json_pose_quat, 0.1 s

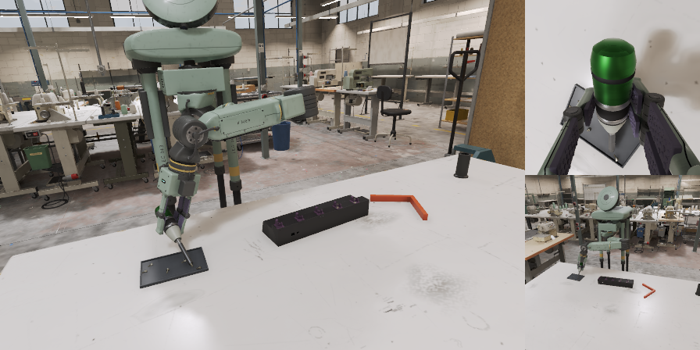R 553 -176 65, -2 -34 -94, -38 88 -31, 37. Base. Camera 1264 -204 429, -87 36 -34, 40 92 -6
{"arm": {"position": [0.553, -0.176, 0.065], "rotation": [0.042, 0.187, -0.967, 0.166], "gripper": 0.037}, "base": [0.000, 0.000, 0.000]}

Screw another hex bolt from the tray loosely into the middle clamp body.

{"arm": {"position": [0.553, -0.174, 0.070], "gripper": 0.020}}
